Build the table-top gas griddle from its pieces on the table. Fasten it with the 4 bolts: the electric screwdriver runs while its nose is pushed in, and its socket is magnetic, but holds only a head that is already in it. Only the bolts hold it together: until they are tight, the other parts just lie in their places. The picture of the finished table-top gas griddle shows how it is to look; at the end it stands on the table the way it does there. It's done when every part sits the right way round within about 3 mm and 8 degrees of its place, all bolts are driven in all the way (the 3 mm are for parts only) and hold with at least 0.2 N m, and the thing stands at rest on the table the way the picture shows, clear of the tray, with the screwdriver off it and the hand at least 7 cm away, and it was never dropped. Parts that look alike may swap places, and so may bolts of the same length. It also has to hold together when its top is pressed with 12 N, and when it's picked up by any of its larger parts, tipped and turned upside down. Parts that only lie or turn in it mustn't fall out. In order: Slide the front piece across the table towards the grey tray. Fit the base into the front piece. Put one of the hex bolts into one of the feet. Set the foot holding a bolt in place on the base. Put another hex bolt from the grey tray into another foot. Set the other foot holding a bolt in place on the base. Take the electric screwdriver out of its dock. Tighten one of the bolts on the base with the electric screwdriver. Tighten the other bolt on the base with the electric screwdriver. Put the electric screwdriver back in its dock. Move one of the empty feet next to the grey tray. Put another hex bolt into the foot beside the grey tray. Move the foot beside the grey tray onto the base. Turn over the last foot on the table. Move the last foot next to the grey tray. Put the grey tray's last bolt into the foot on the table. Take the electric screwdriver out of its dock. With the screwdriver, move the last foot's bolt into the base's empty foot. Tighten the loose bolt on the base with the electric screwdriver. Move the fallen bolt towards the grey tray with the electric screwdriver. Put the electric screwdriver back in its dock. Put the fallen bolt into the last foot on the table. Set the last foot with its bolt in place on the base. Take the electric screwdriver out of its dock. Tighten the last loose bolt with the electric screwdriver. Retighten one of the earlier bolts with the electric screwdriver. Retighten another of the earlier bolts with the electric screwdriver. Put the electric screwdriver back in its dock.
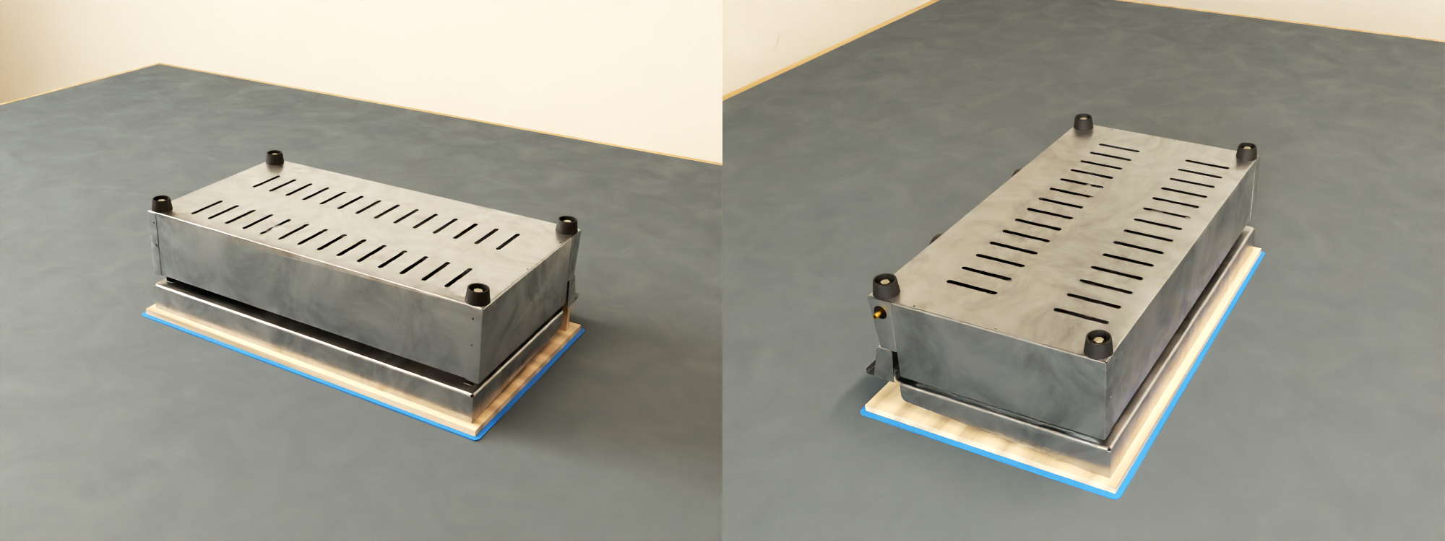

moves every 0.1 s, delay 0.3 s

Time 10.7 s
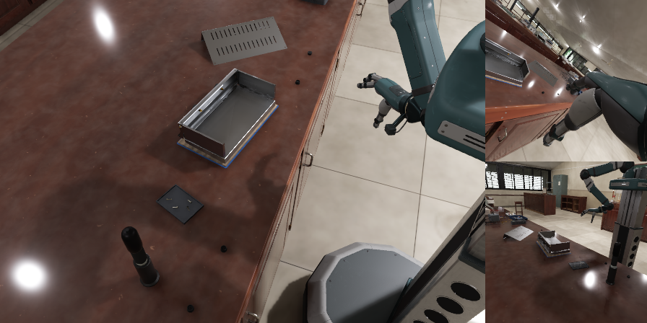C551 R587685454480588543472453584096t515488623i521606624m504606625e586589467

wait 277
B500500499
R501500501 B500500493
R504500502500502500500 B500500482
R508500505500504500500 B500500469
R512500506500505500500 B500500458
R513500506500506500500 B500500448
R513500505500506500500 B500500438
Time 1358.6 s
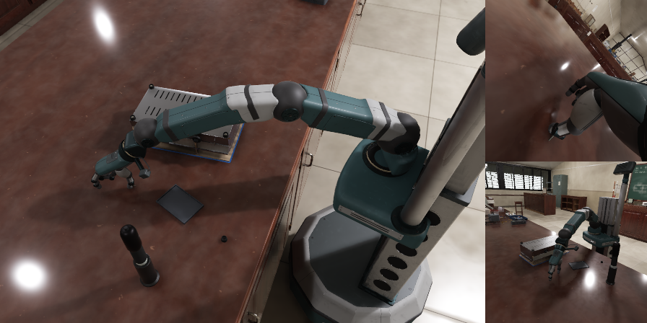C551 R408730419489599499401489493047t514504623i515590624m506543575e528662432

R502500505500501500500t499500500
R503501505t499500500
R503501504
R503501503t499499499
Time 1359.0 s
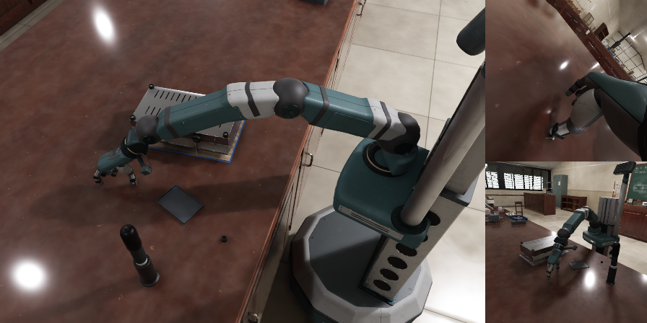C551 R409730422489599499401489494047t515505624i515590624m506543575e528660433

R502501502
R502500502t499499499i500498498
R501496501500501500500t501505494i500489485
R501491501499501500500t502511486i501488484
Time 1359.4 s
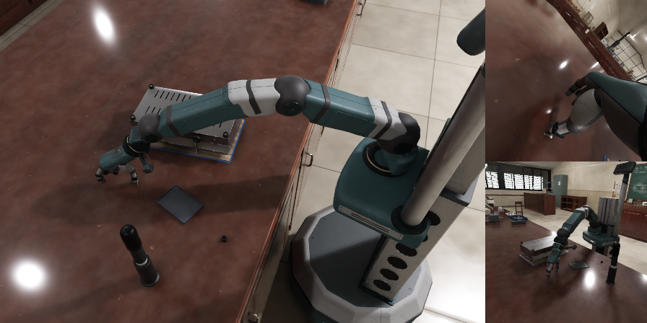C551 R410730423490599499401490495046t515505623i515590624m506543575e529659433

R508492502497504498500t502510485i501491488
R517497505495507496500t501510489i501491496
R523501508493509495500t501510496i501489500
R524502509493510495500t501512499i501488500
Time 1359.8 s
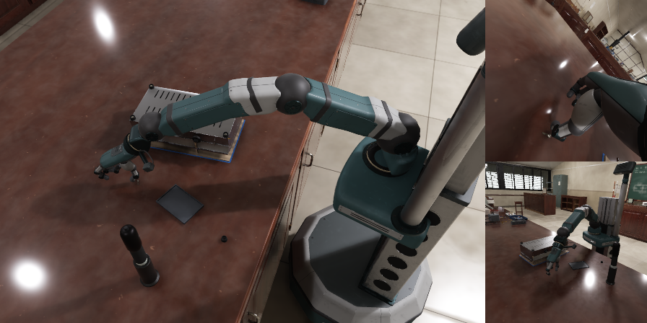C551 R410728423490599499401490496032t516514613i516577609m506543575e530656434

R522501508494509495500t501509500i501495500
R518500507495508496500i501496500
R512501505497505497500t500504500
Rt500497499i501495498m500500499
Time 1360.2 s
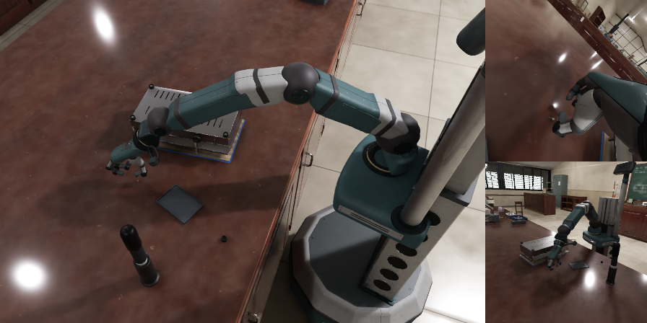C551 R421728426496599489401497511011t517528607i518564608m506543574e535648435

Rt500505496i501489494m500500497
Rt501513493i502485491
Rt501512495i502489495m500500497
Rt500497503i498509505m500500502
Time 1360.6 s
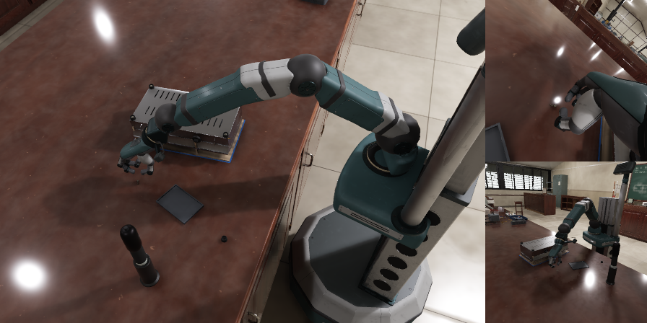C551 R424729428498599487401500515008t517529606i519560607m506543574e537646436

Rt500493504
hold
hold
Rt500499501
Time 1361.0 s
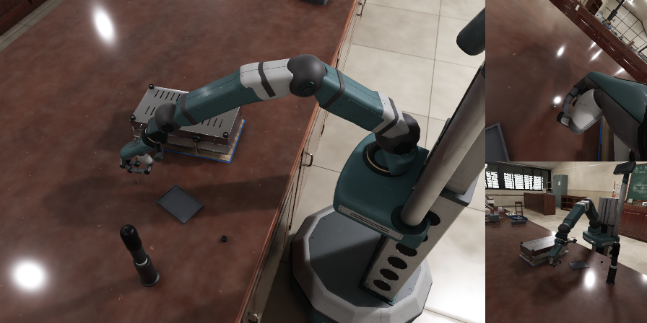C551 R424729428498599487401500515002t518534605i518558607m506543573e537646436

hold
Rm500500501
hold
hold
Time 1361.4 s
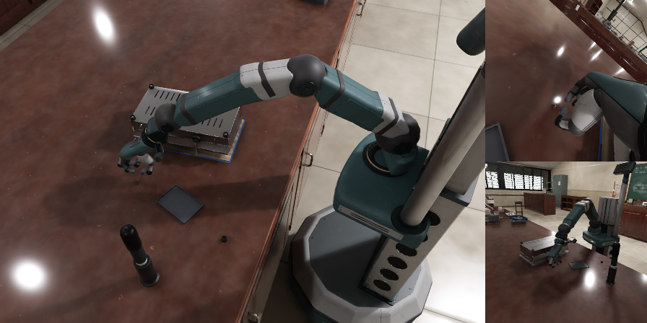C551 R424729428498599487401500515006t518532606i518562608m506543574e537646436

hold
hold
hold
hold
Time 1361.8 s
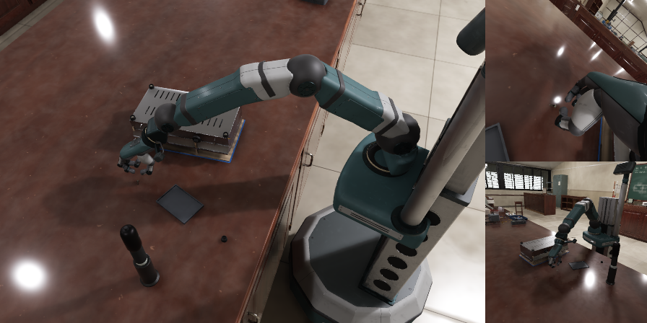C551 R424729428498599487401500515006t518532607i518562608m506543574e537646436

hold
hold
hold
hold
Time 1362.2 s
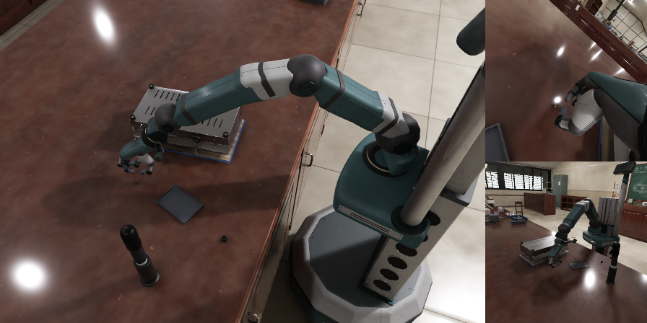C551 R424729428498599487401500515006t518532607i518562608m506543574e537646436

hold
hold
hold
hold
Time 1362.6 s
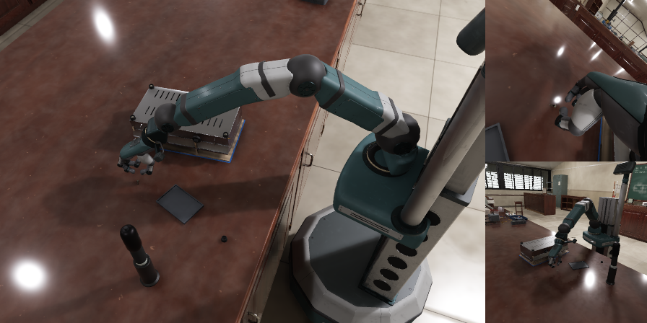C551 R424729428498599487401500515006t518532607i518562608m506543574e537646436

hold
hold
hold
hold
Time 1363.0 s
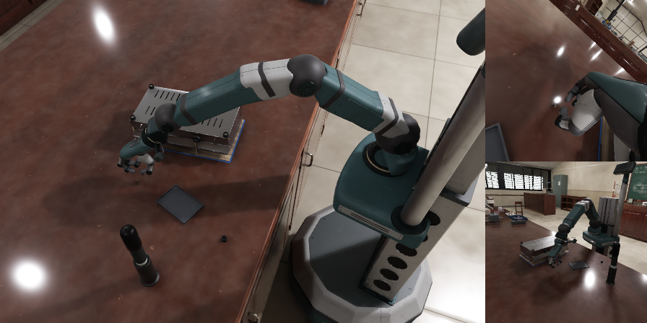C551 R424729428498599487401500515006t518532607i518562608m506543574e537646436

hold
hold
hold
hold
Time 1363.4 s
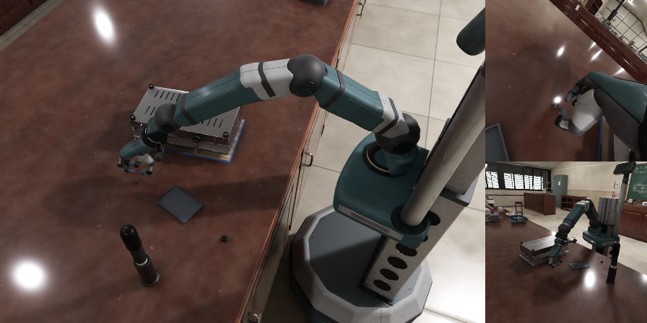C551 R424729428498599487401500515006t518532607i518562608m506543574e537646436

hold
hold
hold
hold
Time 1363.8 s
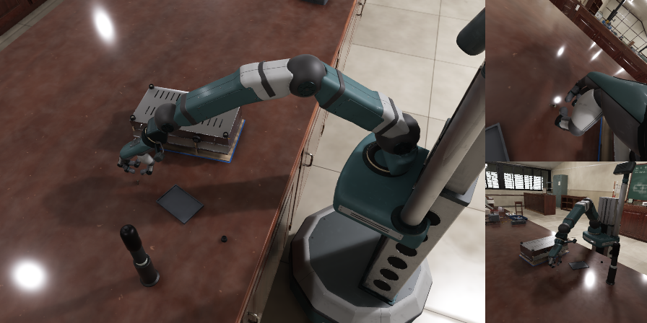C551 R424729428498599487401500515006t518532607i518562608m506543574e537646436

hold
hold
R499503497500499500500t500501500i500499500
R498507492501497500500
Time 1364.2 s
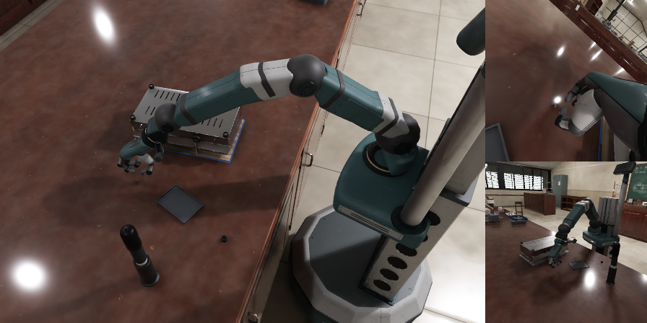C551 R424729428498599487401500515006t518532607i518562608m506543574e537646436

R497511490502496500500
R497513490502496500500
R498512494
R500510497
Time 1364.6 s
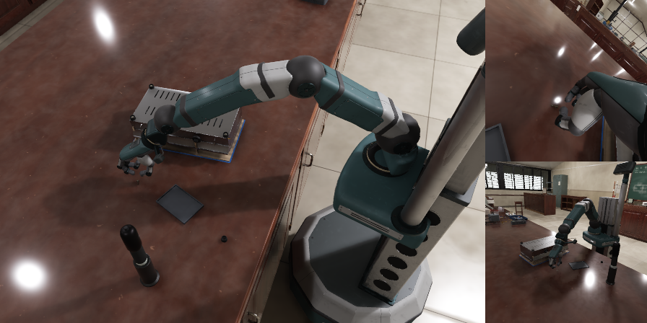C551 R423731426499599488401500513005t518532606i518561608m506543574e535648435

R501506500
hold
hold
hold
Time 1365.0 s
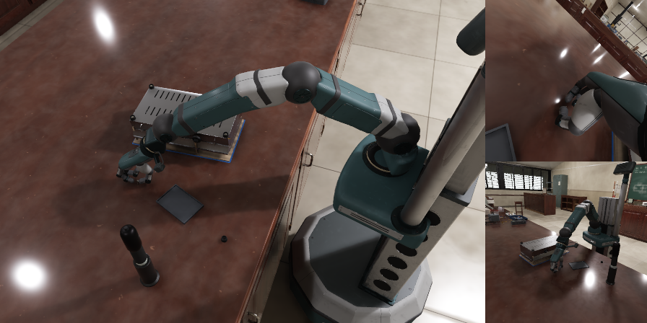C551 R423735424499599489400500510005t518533606i518561608m506543574e534650434

hold
hold
R500500500
R500501500
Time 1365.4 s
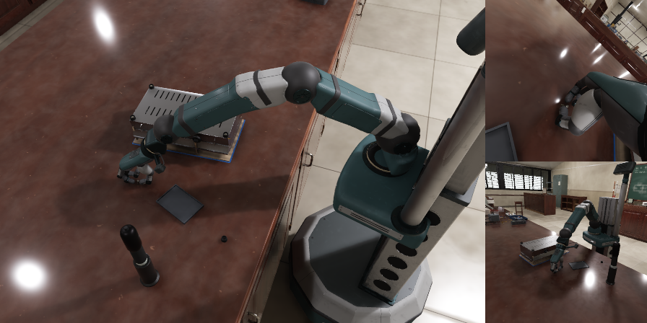C551 R423736424499599489400500510005t518533606i518561608m506543574e534650434

hold
R500501500
R500502500
hold
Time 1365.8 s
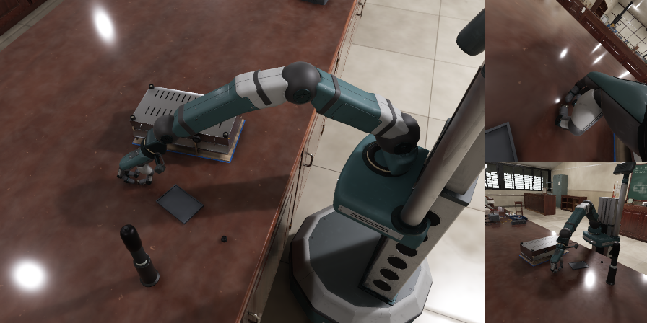C551 R423736424499599489400500510005t518533606i518561608m506543574e534650434

hold
R500501500500500499500
hold
hold
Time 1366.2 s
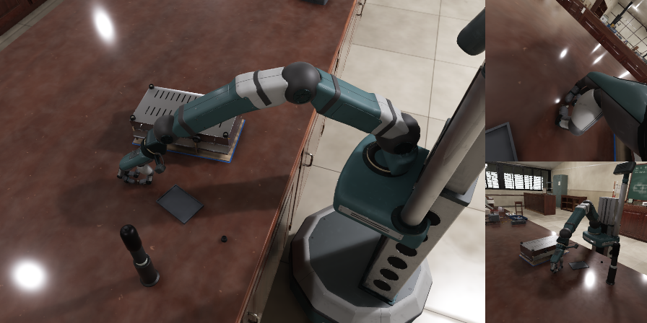C551 R423736424499599489401500510005t518533606i518561608m506543574e534650434

Rt499500500
Rt500504500i501495500
R500502500
Rt500504500
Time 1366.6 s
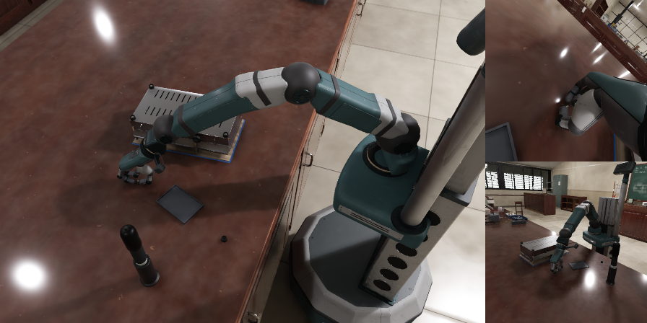C551 R423736424500599489401501510005t518533606i518561607m506543574e534650434

R500501500i500496500
Ri500496500
Rt500496500i500496500
Rt500498500i500499500
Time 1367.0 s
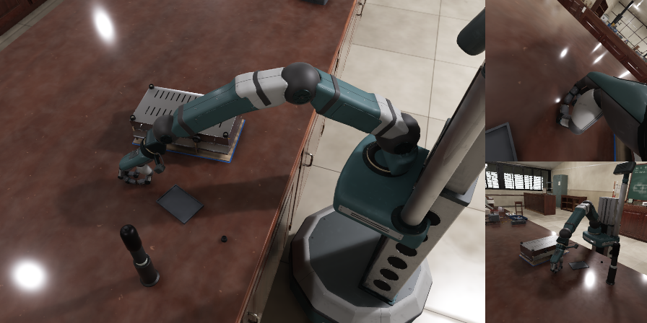C551 R423736424500599489401501510000t518537606i519556607m506543574e534651434

Rt500501499i500498499m500500498
Rt500503499m500500497
Rm500500497
Rt500502500m500500497
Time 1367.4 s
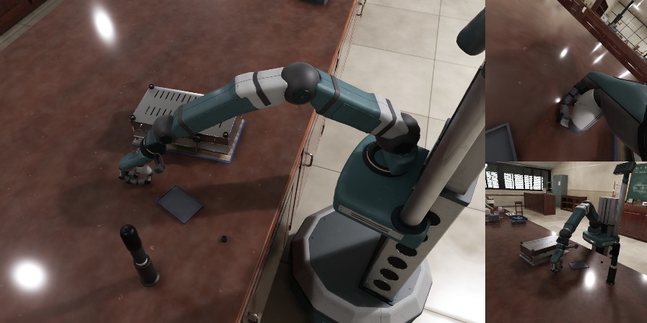C551 R423736424500599489401501510000t518535606i519553607m506543574e534651434

Ri500499500m500500497
R500499500m500500497
R500498500m500500497
R500495500t500502500i500498500m500501498
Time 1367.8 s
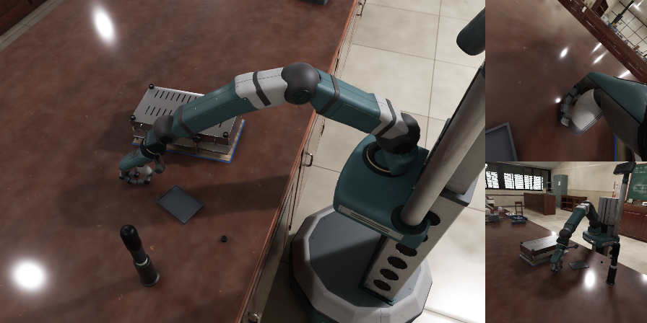C551 R423736424500599489401501510000t518538605i519552607m506543570e534651434

R501492500
R500490500m500501499
R500490500t500502499i500497498
R500493500
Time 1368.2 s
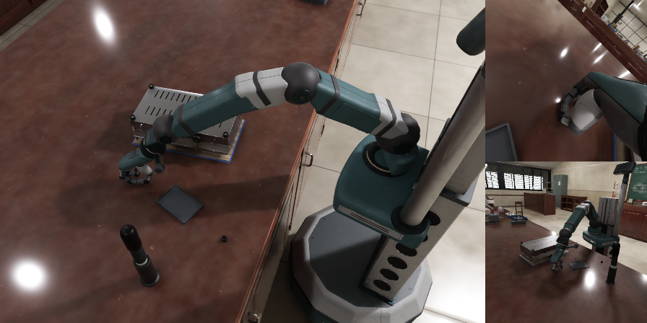C551 R423734424500599489401501510000t518539606i519552608m506544567e534650434

hold
R500500500
hold
hold
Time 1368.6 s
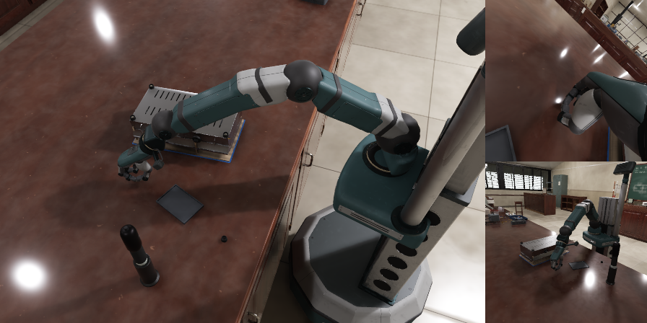C551 R423731423500599489401501510000t518539606i519552608m506544566e535649434

hold
R500500500498503501500
R500500501495507502500
R499500501492510503500
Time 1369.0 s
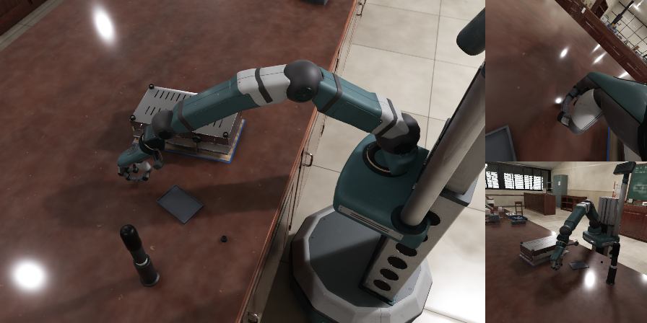C551 R423731423500599489401501510000t518539606i519552608m506544566e535649434

R499501501490512504500
R499501501489513504500
R500500501489514504500
R500501501488513504500
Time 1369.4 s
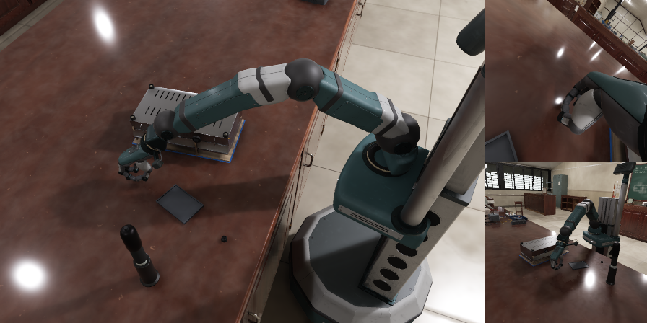C551 R422732423495598481402499520000t518539606i519552608m506544566e536647435

R500501501488513504500
R500503501489512504500
R500505501491510503500
R500508500494506502500
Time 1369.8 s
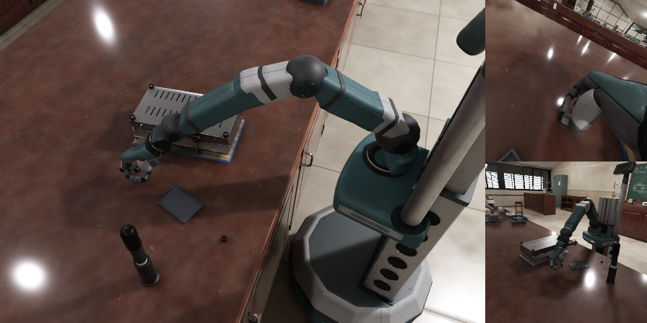C551 R422732423483592466409499542000t518539606i519552608m506544566e537646435

R500509500497503501500
R500507500
hold
hold
